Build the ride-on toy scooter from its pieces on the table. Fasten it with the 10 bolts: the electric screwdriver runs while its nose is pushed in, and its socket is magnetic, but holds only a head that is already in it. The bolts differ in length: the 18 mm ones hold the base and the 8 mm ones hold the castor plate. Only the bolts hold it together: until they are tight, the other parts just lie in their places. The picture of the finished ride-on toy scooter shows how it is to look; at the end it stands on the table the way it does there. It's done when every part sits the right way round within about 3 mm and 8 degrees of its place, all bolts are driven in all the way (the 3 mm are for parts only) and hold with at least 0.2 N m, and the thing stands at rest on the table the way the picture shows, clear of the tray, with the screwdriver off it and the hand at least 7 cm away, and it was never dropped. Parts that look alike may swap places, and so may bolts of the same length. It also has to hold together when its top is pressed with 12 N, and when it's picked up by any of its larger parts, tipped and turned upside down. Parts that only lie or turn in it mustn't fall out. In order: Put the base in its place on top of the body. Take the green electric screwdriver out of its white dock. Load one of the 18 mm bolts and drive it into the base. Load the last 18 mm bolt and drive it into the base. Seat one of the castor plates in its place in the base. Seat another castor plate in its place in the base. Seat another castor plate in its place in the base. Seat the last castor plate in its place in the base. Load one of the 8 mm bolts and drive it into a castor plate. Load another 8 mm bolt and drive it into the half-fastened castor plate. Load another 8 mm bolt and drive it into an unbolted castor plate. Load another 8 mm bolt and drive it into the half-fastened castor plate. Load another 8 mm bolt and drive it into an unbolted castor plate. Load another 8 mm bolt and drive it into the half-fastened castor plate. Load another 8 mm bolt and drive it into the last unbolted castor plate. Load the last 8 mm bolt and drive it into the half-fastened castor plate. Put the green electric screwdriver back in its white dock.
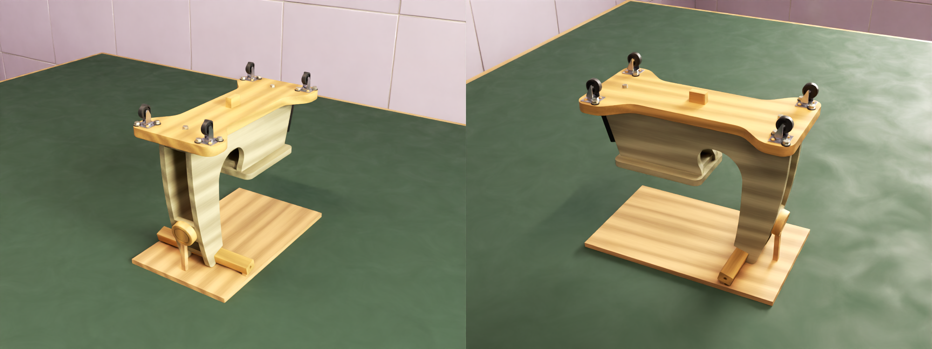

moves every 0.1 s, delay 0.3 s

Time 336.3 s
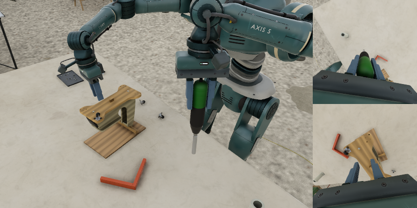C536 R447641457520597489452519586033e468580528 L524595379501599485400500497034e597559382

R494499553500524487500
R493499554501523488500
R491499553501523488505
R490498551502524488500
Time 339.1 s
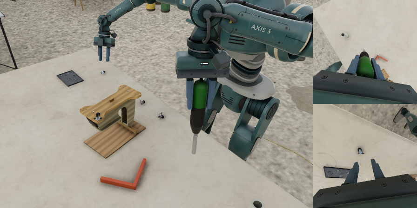C536 R425679599490594467594497465036e492586604 L524595379501599485400500497034e597559382

R500506498
hold
hold
hold
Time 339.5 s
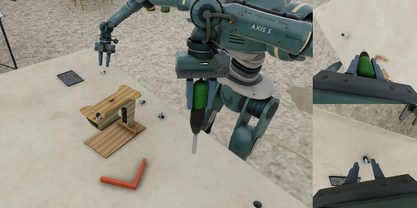C536 R423688602486595471591500458036e487591599 L524595379501599485400500497034e597559381

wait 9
R500502500500501500500
R501504499500502500500
R501506498
R500506498501501500500
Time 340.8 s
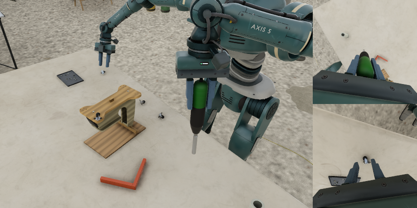C536 R423688601486595471591500458036e487591599 L524595379501599485400500497034e597559381

R499505498501501500500
R499505498
R499505499
R499505498
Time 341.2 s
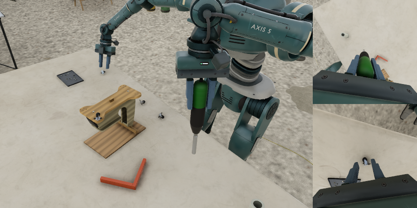C536 R423690601486595472590501457036e487592598 L524595379501599485400500497034e597559381

R499505498
R499506498
R500506498
R499506498
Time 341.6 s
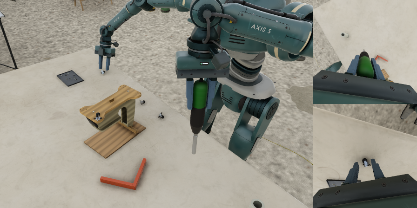C536 R423693600486595472590500456036e486594597 L524595379501599485400500497034e597559381

R499506500
R499506499
R499506498
R499505499
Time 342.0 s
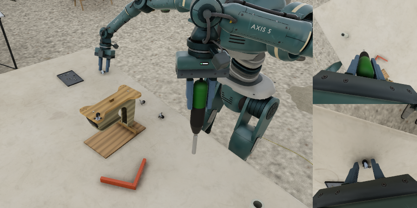C536 R422695599486595472590501456036e485596595 L524595379501599485400500497034e597559381

R500500500
hold
hold
hold
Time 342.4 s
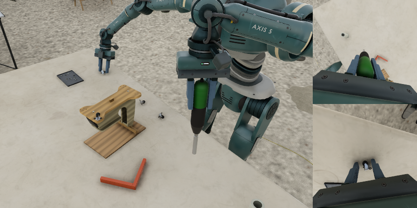C536 R422696599485595472590501456036e485598594 L524595379500599485400500497034e597559381

hold
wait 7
R500500500500500500464
hold
hold
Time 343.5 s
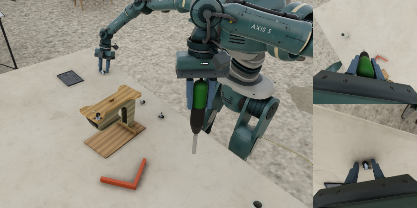C536 R422696599486595472590501456036e485597594 L524595379501599485400500497034e597559381

hold
hold
hold
hold
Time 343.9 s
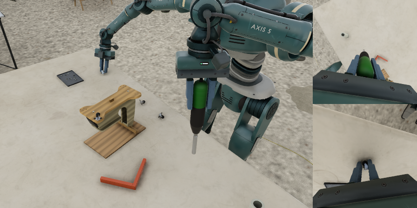C536 R422696599486595472590501456015e485597594 L524595379501599485400500497034e597559381

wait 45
R500498501
R500493501
R501486499499497500500
R502477493498488501500
R505472485496476502500
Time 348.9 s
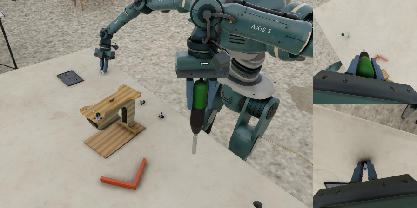C536 R422695599486595472590501456015e485596595 L524595379501599485400500497034e597559381

R510475473493466504500
R515481463491461506500
R516483458490459508500
R515482457488459510500
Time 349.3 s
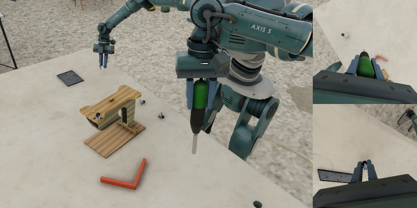C536 R423686594491593465598502479015e487591598 L524595379501599485400500497034e597559381

R515482457486460511500
R515482458485462512500
R515482460484463513500
R515482462482463515500
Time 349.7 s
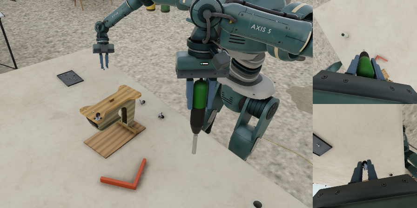C536 R429678576505587450591516537015e488588600 L524595379501599485400500497034e597559381

R515482461481464516500
R517481460480466517500
R518481459478468518500
R518481460477469518500
